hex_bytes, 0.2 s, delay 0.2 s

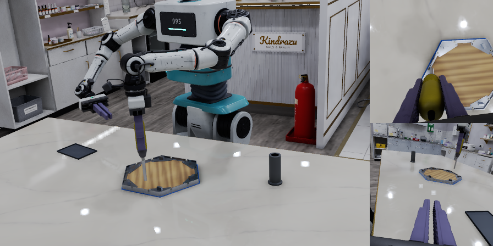R -385 628 1921, 57 23 -79, -81 0 -58, 8. L -179 545 1358, 0 100 -1, -12 1 99, 34. Base. Camera 721, -2 34 94, 100 7 0

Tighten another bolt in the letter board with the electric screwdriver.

800800800800800800EE196796582B8057FF954D01800800800
